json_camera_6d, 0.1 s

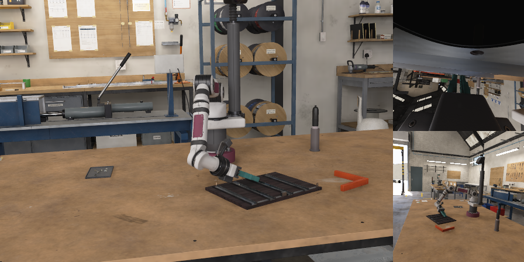R 199 163 1431, 79 31 52, -51 -11 85, 6. Camera 447, -3 -98 -18
{"arm": {"position": [0.199, 0.163, 1.431], "rotation": [-0.323, 0.944, -0.073, -0.514, -0.110, 0.851], "gripper": 0.006}}

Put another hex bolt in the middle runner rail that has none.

{"arm": {"position": [0.199, 0.163, 1.431], "rotation": [-0.330, 0.941, -0.076, -0.514, -0.112, 0.850], "gripper": 0.021}}
